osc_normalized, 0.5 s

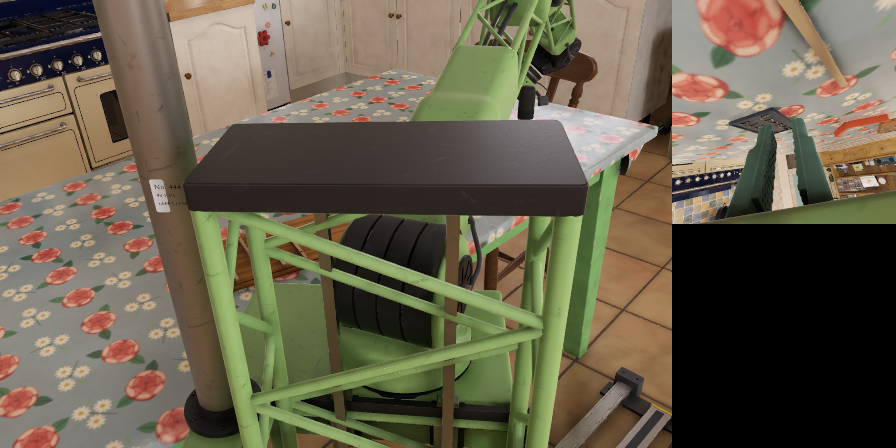R 1019 -153 67, -16 69 -71, -97 -24 -1, 18. Base. Camera -512 -46 633, 85 18 -50, 16 -98 -7

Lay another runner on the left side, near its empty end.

[-0.273, -0.077, -0.089, -0.010, 0.001, 0.504, 0.65, 0.000, 0.000, 0.000]
